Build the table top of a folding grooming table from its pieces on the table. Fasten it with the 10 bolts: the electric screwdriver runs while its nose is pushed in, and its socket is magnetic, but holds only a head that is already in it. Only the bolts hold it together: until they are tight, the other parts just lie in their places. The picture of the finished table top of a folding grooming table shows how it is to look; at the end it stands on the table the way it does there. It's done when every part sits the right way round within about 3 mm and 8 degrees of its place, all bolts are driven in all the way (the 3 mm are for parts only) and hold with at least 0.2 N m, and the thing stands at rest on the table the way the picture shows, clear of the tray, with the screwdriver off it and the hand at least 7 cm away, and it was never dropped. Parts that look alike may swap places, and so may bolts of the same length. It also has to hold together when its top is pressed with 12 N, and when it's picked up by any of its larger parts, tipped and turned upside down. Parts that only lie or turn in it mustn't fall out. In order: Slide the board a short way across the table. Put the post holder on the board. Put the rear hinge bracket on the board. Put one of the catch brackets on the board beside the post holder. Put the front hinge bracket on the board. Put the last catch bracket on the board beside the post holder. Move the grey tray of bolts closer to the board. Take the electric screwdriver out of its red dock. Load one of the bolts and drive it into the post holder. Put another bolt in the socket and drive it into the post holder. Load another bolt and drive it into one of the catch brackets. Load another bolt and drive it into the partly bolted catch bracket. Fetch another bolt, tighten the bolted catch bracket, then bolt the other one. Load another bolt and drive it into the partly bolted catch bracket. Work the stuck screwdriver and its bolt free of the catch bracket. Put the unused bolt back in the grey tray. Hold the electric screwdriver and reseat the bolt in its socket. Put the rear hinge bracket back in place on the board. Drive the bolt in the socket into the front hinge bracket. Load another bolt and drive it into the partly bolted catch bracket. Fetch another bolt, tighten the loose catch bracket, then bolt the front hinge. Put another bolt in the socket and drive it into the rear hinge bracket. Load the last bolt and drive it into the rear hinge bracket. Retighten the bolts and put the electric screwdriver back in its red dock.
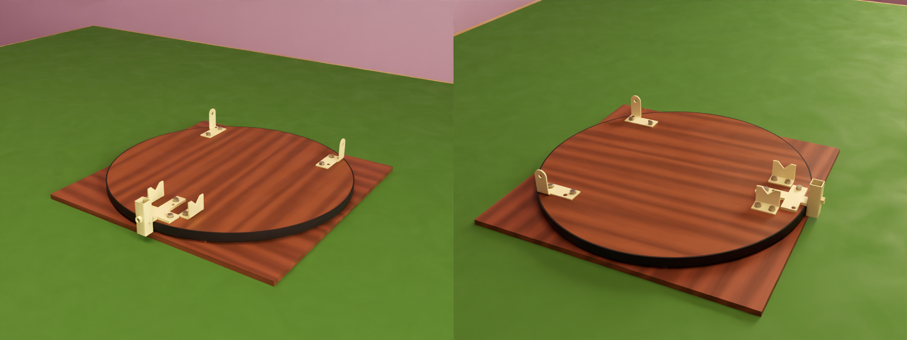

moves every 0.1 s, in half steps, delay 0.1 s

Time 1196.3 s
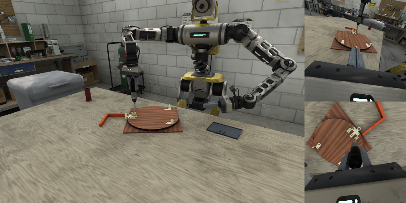C522 R471578491499600500413499550031e462507560 L563596469403515520520500598002e673554489

hold
hold
hold
hold
hold
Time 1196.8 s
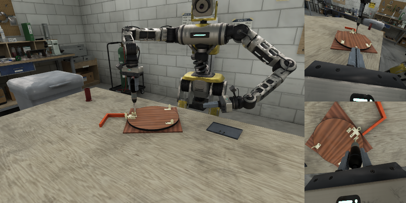C522 R471578491499600500413499550031e462507560 L563596469403515520520500598002e673554489

hold
hold
hold
hold
hold
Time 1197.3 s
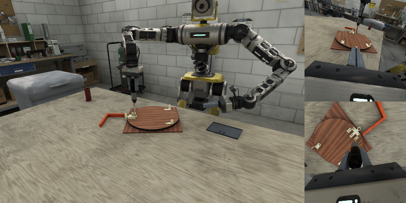C522 R471578491499600500413499550031e462507560 L563596469403515520520500598002e673554489

hold
hold
hold
hold
hold
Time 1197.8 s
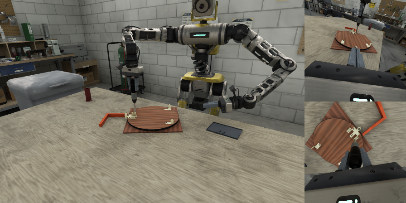C522 R471578491499600500413499550031e462507560 L563596469403515520520500598002e673554489

R500508500
R500506500
R500502500
R500500500
R500500500
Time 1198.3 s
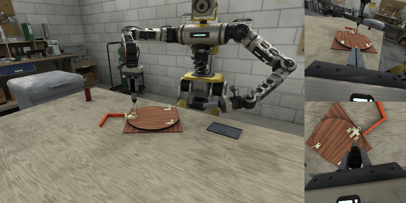C522 R471578491499600500413499549031e462507560 L563596469403515520520500598002e673554489

R500500500
hold
hold
hold
hold
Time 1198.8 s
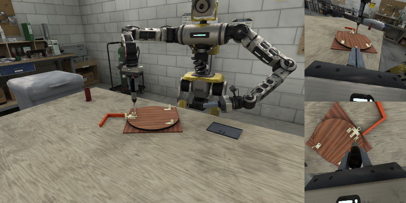C522 R471578491499600500413499550031e462507560 L563596469403515520520500598002e673554489

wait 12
R500498500
R500494500
R500488500
R503472498
R509458496
R525458494
